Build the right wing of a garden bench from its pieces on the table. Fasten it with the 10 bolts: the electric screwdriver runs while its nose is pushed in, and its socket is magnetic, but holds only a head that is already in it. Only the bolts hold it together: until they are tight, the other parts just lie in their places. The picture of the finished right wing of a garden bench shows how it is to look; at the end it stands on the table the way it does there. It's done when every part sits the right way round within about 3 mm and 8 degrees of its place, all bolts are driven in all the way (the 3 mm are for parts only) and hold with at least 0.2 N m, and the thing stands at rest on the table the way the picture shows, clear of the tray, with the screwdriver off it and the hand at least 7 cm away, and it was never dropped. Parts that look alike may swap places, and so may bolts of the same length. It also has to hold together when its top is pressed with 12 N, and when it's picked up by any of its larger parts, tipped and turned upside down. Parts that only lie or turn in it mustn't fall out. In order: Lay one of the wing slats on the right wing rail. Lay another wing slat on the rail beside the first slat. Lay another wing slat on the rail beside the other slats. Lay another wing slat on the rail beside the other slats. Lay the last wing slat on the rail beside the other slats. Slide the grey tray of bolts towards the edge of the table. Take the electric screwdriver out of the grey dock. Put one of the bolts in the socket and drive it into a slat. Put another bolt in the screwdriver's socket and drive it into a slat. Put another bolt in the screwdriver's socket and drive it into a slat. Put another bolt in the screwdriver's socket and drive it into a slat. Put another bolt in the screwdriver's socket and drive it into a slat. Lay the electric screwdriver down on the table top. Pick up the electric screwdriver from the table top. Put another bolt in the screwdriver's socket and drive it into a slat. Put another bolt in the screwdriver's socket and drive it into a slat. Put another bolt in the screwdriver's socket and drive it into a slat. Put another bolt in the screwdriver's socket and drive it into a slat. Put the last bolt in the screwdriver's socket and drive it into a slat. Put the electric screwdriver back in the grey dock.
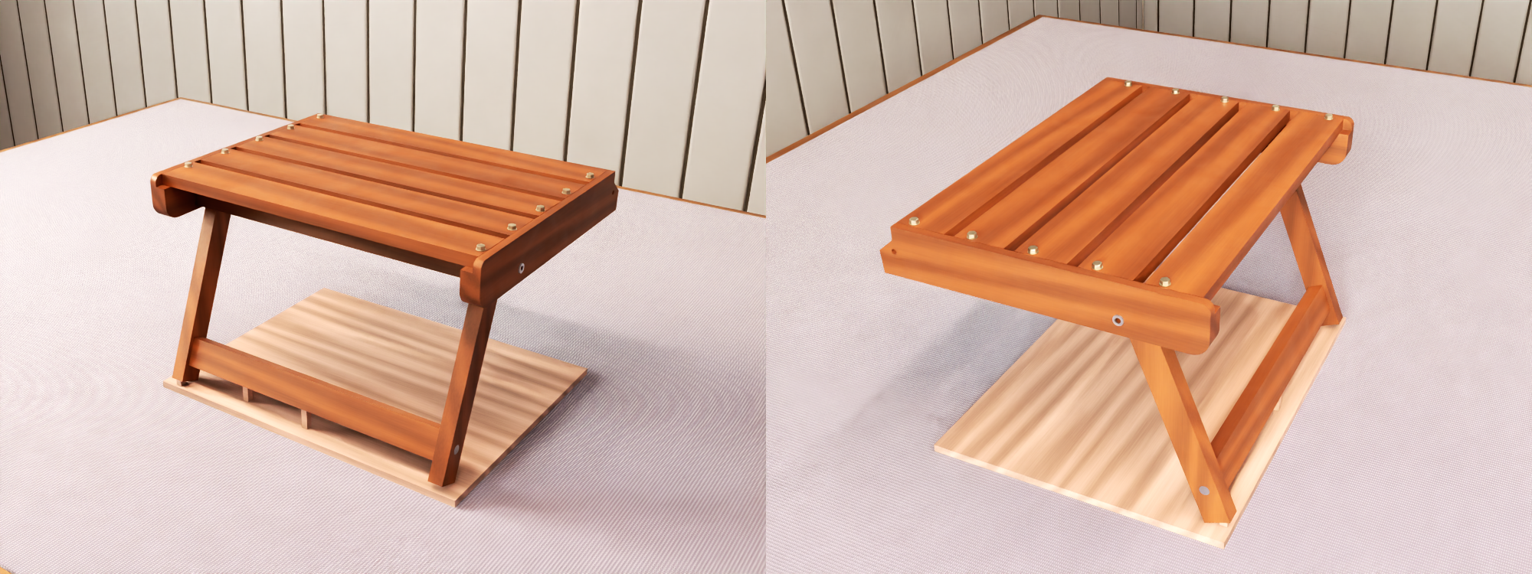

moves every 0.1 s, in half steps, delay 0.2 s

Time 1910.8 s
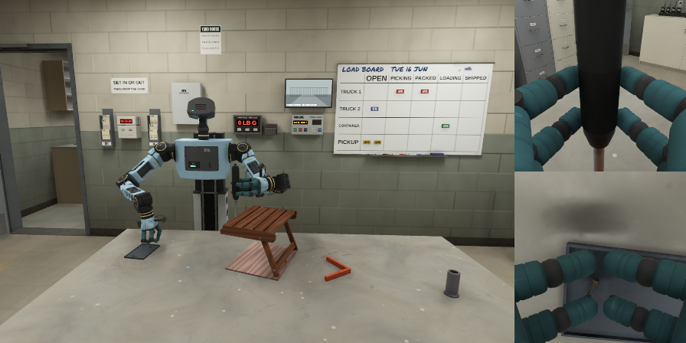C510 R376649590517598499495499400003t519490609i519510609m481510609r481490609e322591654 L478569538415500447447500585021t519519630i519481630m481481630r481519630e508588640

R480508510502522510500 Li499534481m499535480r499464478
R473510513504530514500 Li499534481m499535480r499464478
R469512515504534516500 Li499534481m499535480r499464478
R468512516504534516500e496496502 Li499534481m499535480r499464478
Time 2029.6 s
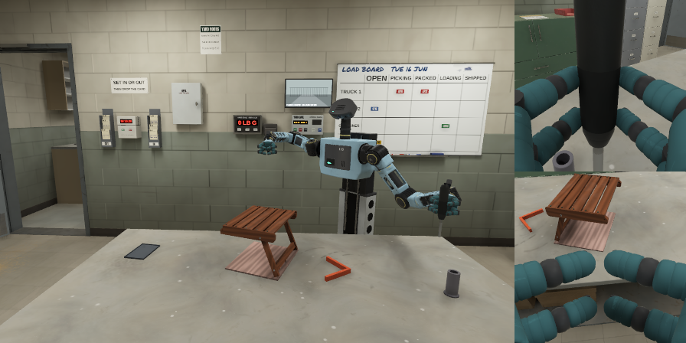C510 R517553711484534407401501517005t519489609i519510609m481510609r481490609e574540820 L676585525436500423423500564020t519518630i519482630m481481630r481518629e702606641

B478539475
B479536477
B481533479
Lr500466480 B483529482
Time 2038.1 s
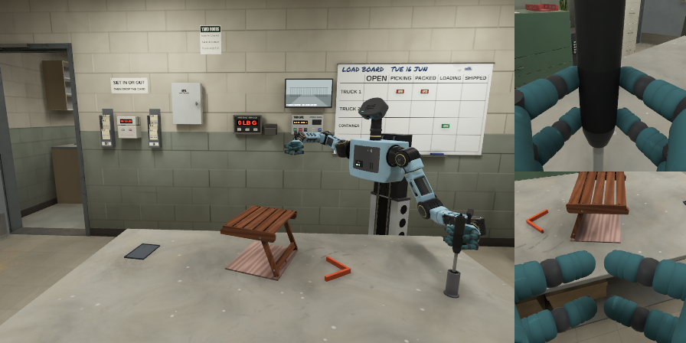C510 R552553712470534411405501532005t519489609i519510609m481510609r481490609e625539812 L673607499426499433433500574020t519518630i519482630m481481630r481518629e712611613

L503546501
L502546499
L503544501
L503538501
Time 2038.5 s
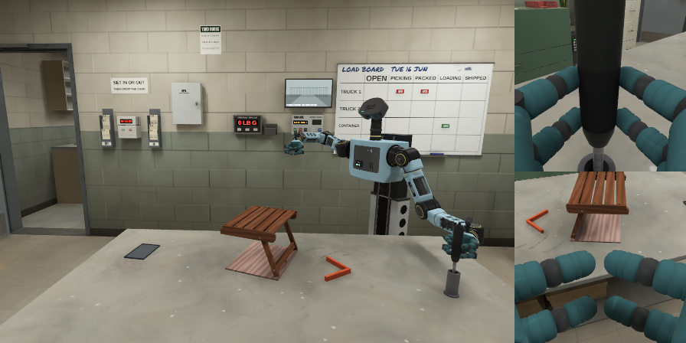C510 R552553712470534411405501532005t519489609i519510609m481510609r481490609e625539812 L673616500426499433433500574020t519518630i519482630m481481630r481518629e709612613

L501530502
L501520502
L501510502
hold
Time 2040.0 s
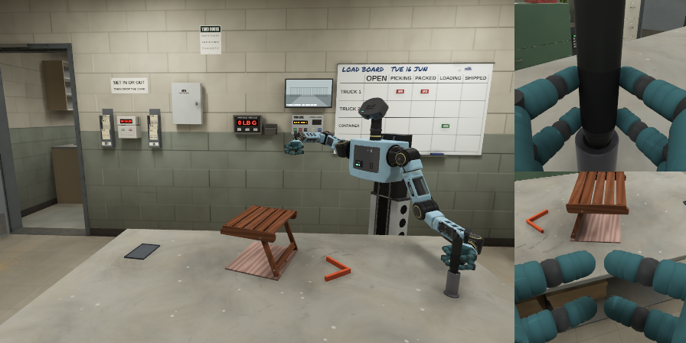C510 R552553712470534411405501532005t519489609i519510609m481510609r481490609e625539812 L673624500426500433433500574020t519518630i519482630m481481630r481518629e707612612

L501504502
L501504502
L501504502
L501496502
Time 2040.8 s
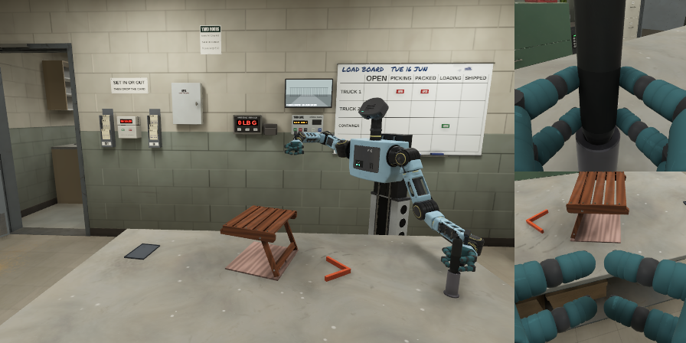C510 R552553712470534411405501532005t519489609i519510609m481510609r481490609e625540812 L673625499426500433433500574020t519518630i519482630m481481630r481518629e706612611

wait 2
Lt500487495i500523490m500524489r500478491
Lt500498500i500504499m500504499r500496499
Lt500502500i500498500m500498500r500502500
Lt500503500i500496500m500496500r500504500
Lt500508500i500492500m500492500r500508500
Lt500517500i500484500m500484500r500516500
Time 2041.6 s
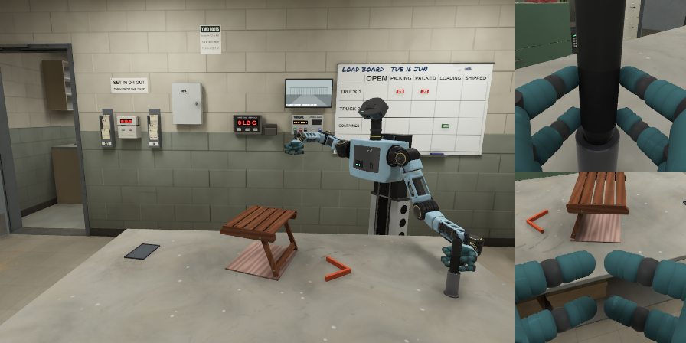C510 R552553712470534411405501532005t519489609i519510609m481510609r481490609e625539812 L673625500426500433433500574026t519521630i519479630m481478630r481521630e707612611

L501500502i500486501m500485501r500513501
Lt500509501i500490501m500490501
Lm500497501r500504501
Li500499500
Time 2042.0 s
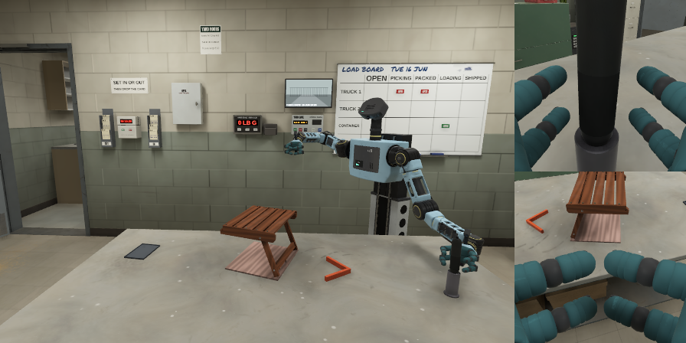C510 R552553712470534411405501532005t519489609i519510609m481510609r481490609e625539812 L673625500426499433433500574055t519537631i519465631m481464631r481534631e706612611

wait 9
L504498505
L510498509
L520498516
L527498523
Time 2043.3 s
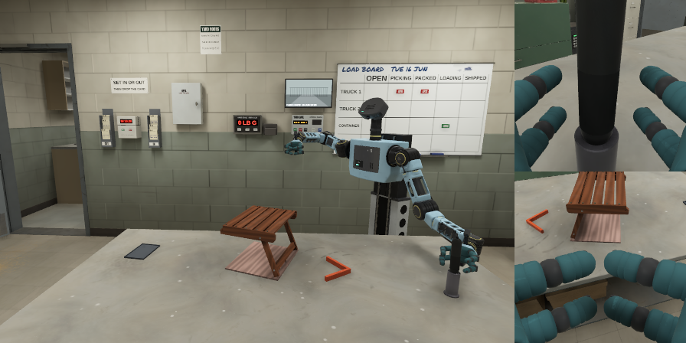C510 R552553712470534411405501532005t519489609i519510609m481510609r481490609e625539812 L674625500426500433433500574056t519536631i519464631m481464632r481536631e707612612

L535498533
L542498539500498500500
L544492542
L542480539
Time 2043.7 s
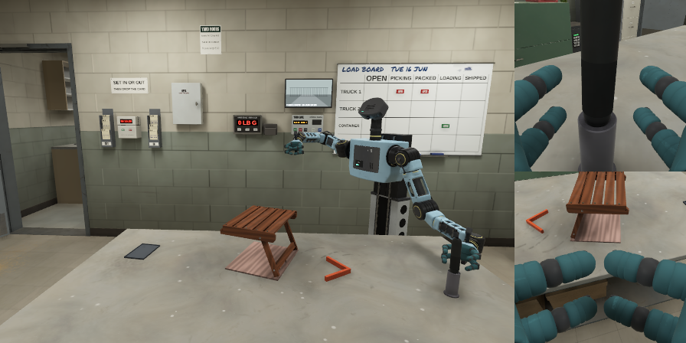C510 R552553712470534411405501532005t519489609i519510609m481510609r481490609e625539812 L679625505426500433433500574056t519536631i519464631m481464632r481536631e709614617

L535464531
L526450522
L516440513
L508440508
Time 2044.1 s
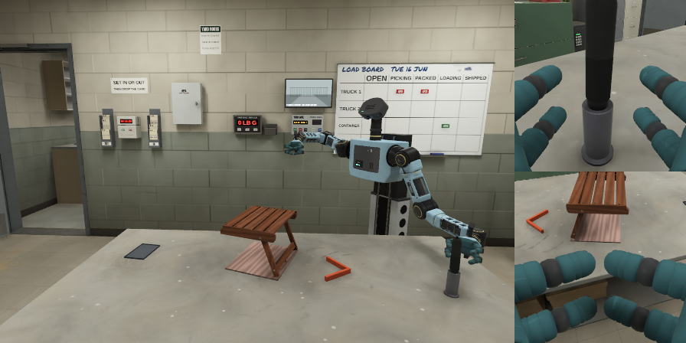C510 R552553712470534411405501532005t519489609i519510609m481510609r481490609e625539812 L685620511427500432432500573056t519536631i519464631m481464632r481536631e714614623

L503452503
L501464502
hold
hold
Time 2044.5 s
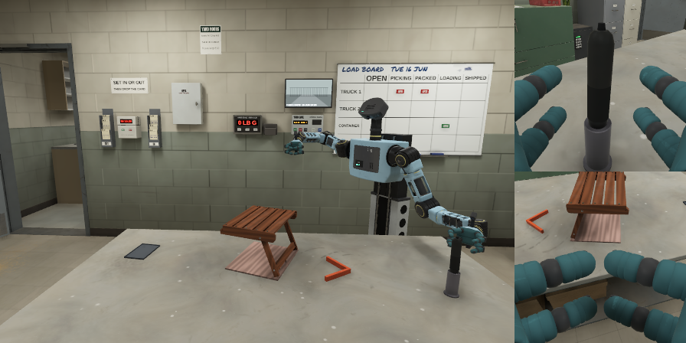C510 R552553712470534411405501532005t519489609i519510609m481510609r481490609e625539812 L686611511426500432432500574056t519536631i519464631m481464632r481536631e717614624

hold
L502498499
hold
hold
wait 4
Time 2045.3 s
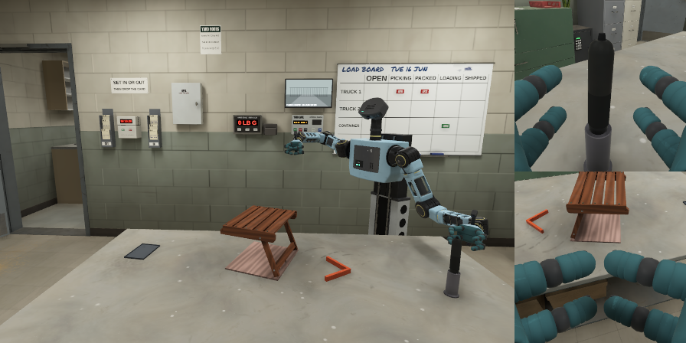C510 R552553712470534411405501532005t519489609i519510609m481510609r481490609e625539812 L686610511426500432432500574056t519536631i519464631m481464632r481536631e717613624

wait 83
Rt500490500i500510500m500510500r500490500
Rt500482504i500518504m500518504r500482504
Rt500477509i500524509m500524509r500476509
Ri500518508
hold
hold
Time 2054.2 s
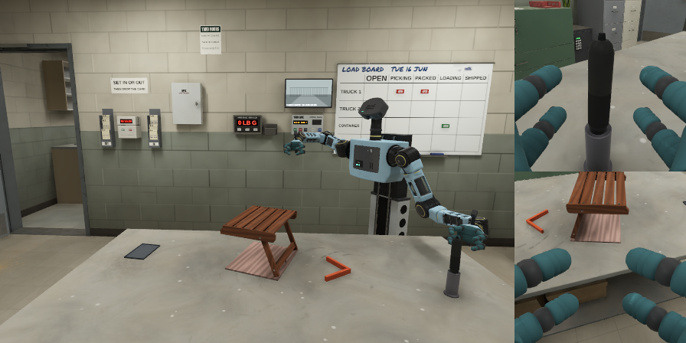C510 R552553712470534411405501532046t519468616i519530616m481530616r481470616e625539812 L686610511426500432432500574056t519536631i519464631m481464632r481536631e717613624

Rm500502500
hold
hold
hold
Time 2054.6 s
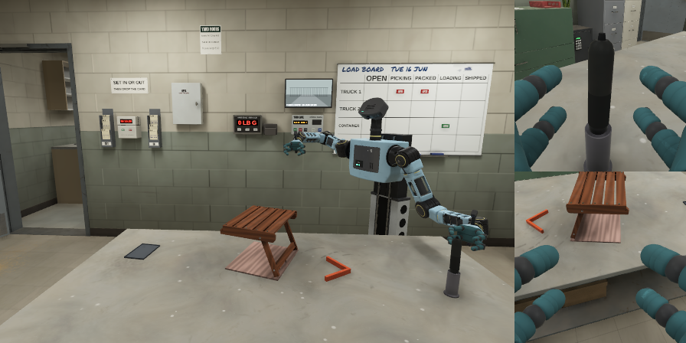C510 R552553712470534411405501532053t519465618i519535618m481535618r481465618e625539812 L686610511426500432432500574056t519536631i519464631m481464632r481536631e717613624

hold
hold
hold
hold
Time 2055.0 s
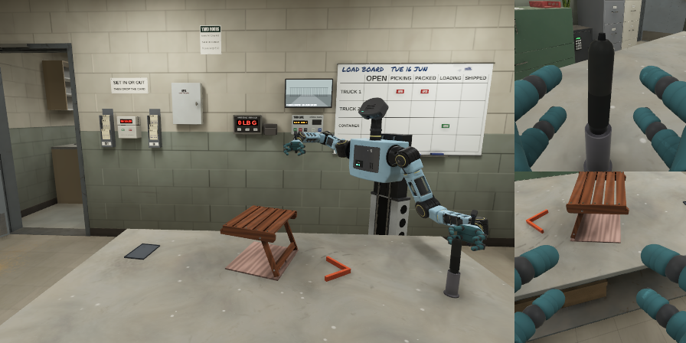C510 R552553712470534411405501532053t519465618i519535618m481535618r481465618e625539812 L686610511426500432432500574056t519536631i519464631m481464632r481536631e717613624

done
